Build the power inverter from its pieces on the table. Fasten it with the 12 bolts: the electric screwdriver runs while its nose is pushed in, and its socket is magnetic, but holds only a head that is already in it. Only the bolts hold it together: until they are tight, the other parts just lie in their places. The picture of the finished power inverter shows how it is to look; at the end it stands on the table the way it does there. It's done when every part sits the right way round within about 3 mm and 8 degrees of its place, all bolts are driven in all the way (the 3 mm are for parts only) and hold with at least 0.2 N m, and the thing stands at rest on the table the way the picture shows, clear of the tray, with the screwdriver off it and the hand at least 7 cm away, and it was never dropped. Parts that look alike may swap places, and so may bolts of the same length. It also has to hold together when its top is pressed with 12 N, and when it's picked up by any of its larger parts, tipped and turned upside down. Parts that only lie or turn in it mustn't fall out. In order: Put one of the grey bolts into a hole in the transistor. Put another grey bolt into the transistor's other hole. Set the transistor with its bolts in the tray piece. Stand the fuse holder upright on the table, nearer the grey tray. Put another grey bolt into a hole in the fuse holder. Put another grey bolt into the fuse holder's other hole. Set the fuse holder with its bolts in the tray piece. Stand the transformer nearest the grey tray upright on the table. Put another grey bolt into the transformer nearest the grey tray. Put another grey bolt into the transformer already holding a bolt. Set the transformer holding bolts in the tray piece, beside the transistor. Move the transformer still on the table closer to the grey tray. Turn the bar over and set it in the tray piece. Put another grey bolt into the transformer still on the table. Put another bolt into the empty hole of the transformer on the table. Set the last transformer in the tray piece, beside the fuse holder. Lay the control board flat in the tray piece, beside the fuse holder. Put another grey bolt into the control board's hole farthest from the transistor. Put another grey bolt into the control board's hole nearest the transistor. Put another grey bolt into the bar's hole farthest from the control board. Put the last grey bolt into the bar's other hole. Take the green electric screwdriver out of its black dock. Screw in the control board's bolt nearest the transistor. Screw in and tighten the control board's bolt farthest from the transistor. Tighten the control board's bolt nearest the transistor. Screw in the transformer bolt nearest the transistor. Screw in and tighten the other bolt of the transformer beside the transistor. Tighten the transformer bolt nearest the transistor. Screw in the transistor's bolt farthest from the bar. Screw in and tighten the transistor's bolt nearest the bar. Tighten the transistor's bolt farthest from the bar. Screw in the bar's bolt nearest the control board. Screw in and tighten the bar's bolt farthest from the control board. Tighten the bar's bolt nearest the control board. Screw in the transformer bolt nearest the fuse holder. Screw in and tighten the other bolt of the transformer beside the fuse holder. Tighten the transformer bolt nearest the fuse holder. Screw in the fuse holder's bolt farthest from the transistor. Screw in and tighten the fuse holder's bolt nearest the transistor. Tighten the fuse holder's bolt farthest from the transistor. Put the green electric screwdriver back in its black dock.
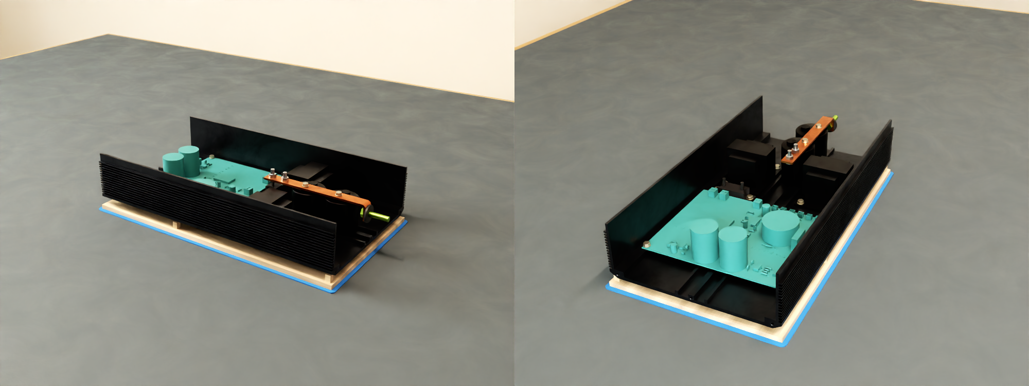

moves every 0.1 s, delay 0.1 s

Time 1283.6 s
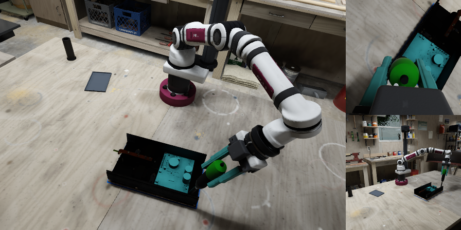C546 R530621315450586494473490596037

R492500502498500495500
R491499503498500495500
R491500502499501495500
R492500502499500495500
R492501503498500495500
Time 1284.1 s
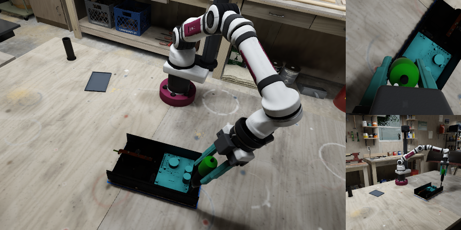C546 R525620316458591492472496596037

R492501503498500495500
R492501502499500495500
R492501502499500494500
R492501502499500495500
R493501501499500496500
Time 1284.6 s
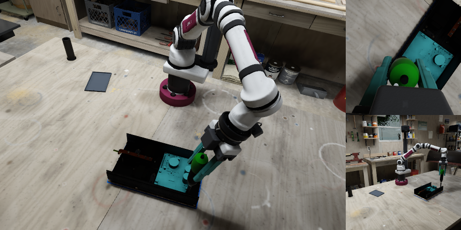C546 R521620318468594489472502596037

R496500499
R498499498
R500500499500500500500
R501500499
R502500500
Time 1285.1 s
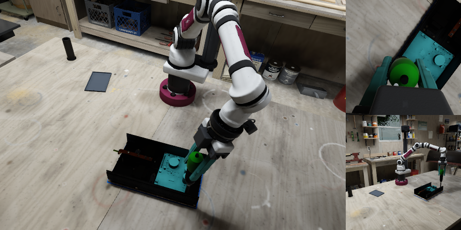C546 R520620317470595489472503596037

R502500501
R501500502
R500500502
R499500502
R498500502
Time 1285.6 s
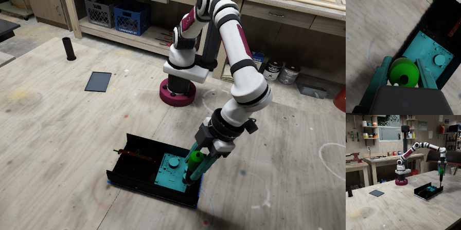C546 R520620318470595488472503596037

R498500501
R498500500
R499500499
R499500499
R500500499
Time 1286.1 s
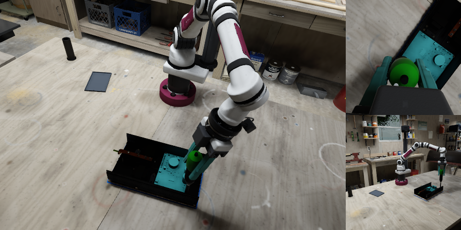C546 R519620318471595488472503596037

R501500499
R501500499
R501500499
R502500500
hold
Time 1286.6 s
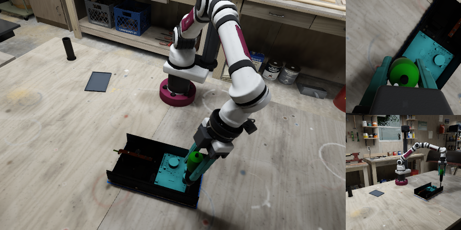C546 R520620318470595489472502596037

R501500501
R500500501
R499500501
R499501500
hold
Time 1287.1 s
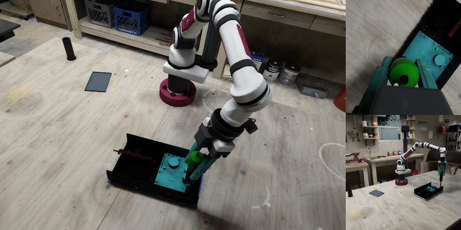C546 R520620318470595488472503596037

R500503500
hold
R500503500
R500503500
R500504500
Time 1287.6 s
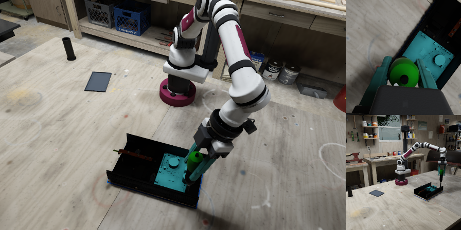C546 R520620318470595488472503596037

hold
hold
hold
hold
hold
